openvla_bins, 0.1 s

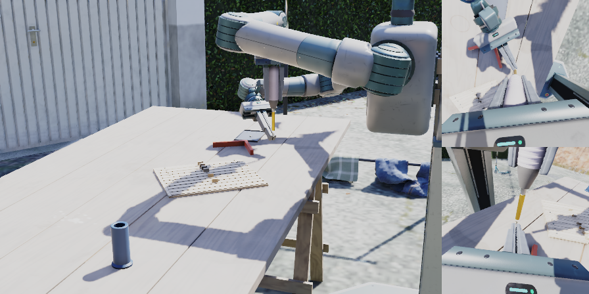R 181 -40 2007, 30 71 -63, -94 11 -32, 2. L 183 -172 1951, 2 96 29, 100 -4 5, 35. Base. Camera 618, -2 -96 -29

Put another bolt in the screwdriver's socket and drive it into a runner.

128 128 129 128 128 128 0 128 130 129 128 128 128 0 128 128 128
